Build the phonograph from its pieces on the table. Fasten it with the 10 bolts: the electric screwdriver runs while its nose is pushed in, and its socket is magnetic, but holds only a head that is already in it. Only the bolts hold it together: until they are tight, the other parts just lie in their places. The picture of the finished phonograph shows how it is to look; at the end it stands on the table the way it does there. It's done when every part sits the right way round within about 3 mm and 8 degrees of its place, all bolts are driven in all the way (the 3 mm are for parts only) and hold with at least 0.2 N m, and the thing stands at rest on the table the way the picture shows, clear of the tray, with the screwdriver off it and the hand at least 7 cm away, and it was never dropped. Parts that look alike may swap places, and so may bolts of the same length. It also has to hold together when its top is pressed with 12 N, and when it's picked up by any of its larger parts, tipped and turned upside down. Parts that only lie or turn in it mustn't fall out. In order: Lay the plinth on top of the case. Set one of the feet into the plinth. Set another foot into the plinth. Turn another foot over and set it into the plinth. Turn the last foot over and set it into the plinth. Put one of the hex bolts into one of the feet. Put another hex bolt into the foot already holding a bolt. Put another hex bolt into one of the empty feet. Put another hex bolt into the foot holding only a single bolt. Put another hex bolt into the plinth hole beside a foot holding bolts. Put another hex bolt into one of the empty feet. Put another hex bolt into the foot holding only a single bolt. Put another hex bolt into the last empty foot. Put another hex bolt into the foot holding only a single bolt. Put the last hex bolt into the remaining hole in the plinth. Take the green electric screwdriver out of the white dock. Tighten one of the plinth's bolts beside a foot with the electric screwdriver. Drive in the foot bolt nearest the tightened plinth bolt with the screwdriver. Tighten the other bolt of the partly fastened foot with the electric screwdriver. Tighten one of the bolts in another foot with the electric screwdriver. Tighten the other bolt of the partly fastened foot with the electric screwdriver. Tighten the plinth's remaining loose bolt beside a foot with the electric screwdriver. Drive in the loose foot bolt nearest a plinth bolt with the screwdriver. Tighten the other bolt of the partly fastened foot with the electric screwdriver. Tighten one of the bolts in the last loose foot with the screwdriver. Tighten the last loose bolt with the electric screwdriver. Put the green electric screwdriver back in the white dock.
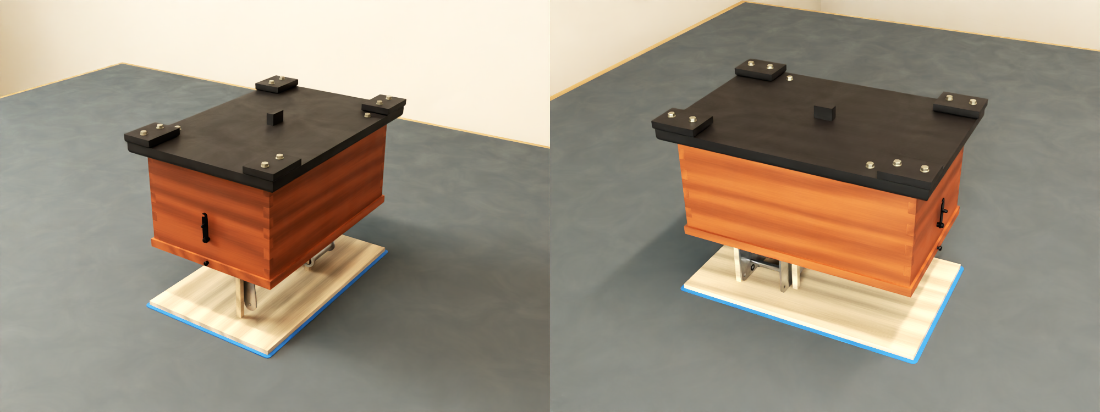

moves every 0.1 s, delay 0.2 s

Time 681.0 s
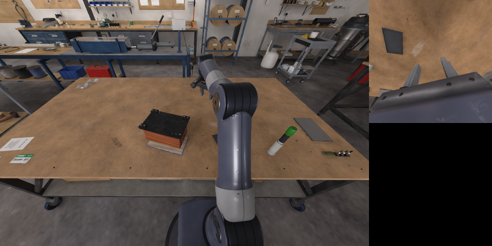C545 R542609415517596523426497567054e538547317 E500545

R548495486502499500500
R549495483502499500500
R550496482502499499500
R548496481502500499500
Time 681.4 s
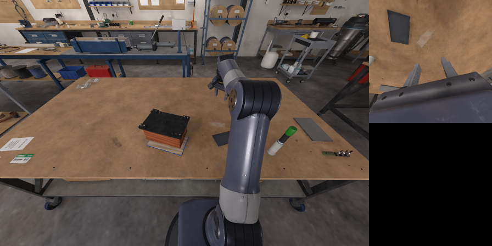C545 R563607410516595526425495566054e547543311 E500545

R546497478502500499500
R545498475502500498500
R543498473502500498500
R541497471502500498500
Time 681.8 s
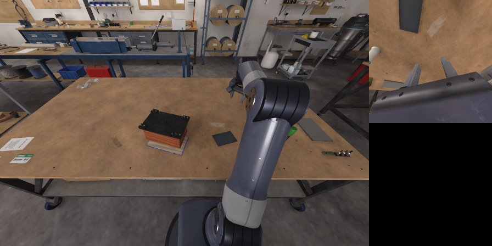C545 R584606402516594529424493565054e554539304 E500545

R539497470502500498500
R539498468503501498500
R538499467502501497500
R537500465502501496500
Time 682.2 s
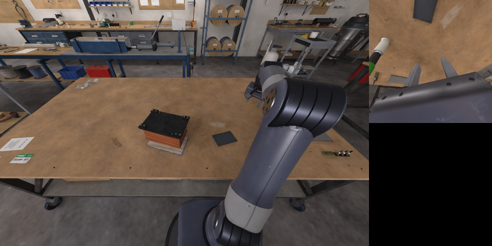C545 R603605390519593532424493564054e558535295 E500545

R536501464502501496500
R534502462502501496500
R533503459501502496500
R531502458501502496500
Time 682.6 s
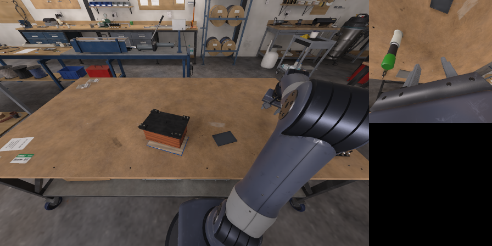C545 R619605375524590535424494565054e560532286 E500545

R528502460501502496500
R523506466501502496500
R519509474500501496500
R514511484500501498500
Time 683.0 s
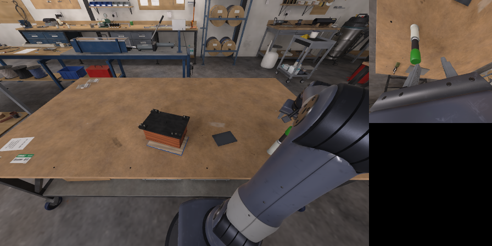C545 R633607357529588537425497567054e560530277 E500545

R509510492500501499500
R506508498
R503505501
R502502501
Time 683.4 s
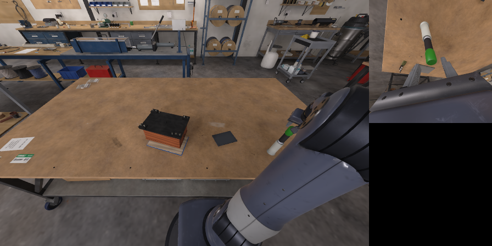C545 R639611350533587537426499568054e561529276 E500545

hold
hold
hold
hold
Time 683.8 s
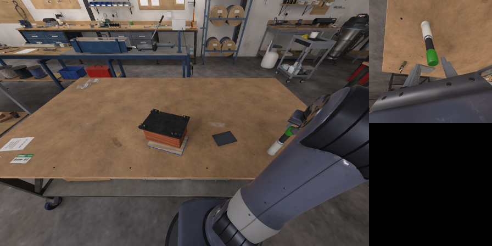C545 R640612350533587537426500568054e562530276 E500545

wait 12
R500500500
R501503502
R502508504
R505514507
R507520510
R508523511
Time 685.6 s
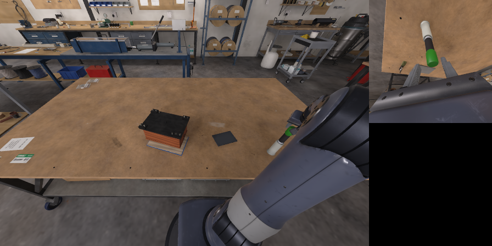C545 R641614351533587537426500568054e563530278 E500545

R507523510
R506519508
R505515507
R503509504
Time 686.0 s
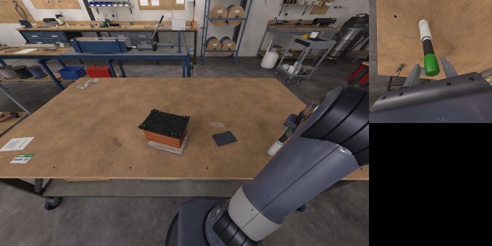C545 R644624355533587537426500568054e569534283 E500545

R502505502
hold
hold
R499499500500500500460
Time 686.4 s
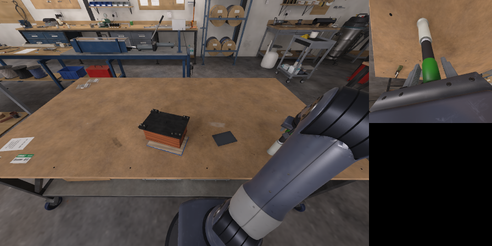C545 R646628357533587537426500568054e572536286 E500545

R499500500500500500460
R500500500500500500460
R500500499500500500460
R499499499500500500465
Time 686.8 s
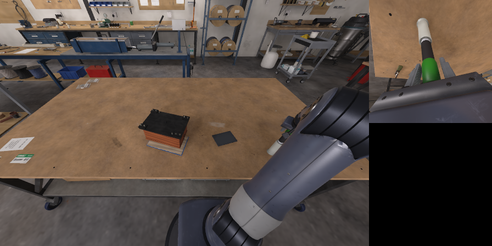C545 R646629358533587537426500568044e572536287 E500545

hold
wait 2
R499499500500500500500
hold
hold
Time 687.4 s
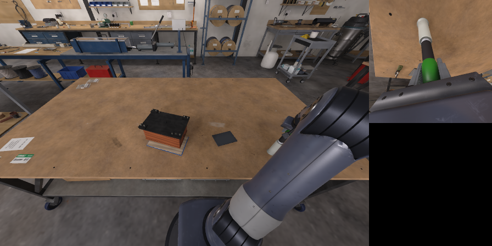C545 R646629358534587537426500568035e572536286 E500545

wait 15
R499497500
R499494500
R500488500
R501483500
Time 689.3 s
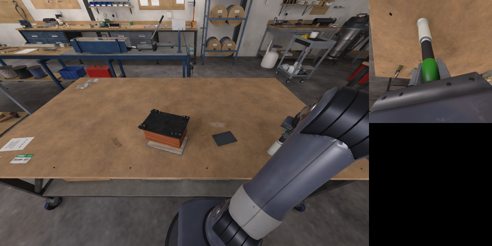C545 R646629358534587536426500568035e572536286 E500545

R501477500
R500472499
R499470499
R499469500
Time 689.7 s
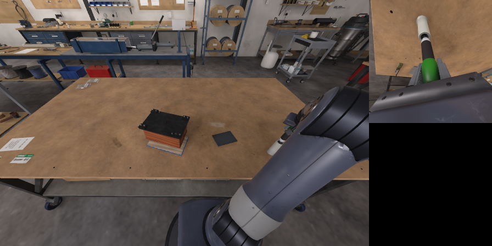C545 R646622358534587537426500568035e570534285 E500545

R500470500
R500471500
R497471502500499500500
R492474506500498500500
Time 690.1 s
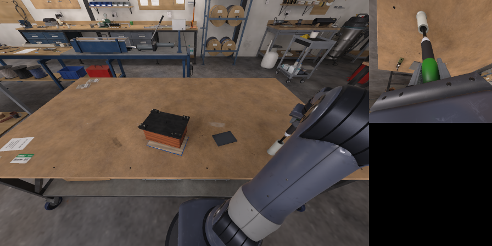C545 R646609358533587537426500568035e567533282 E500545

R485476511500496500500
R478478517500493500500
R469481523501490500500
R463486528501489500500
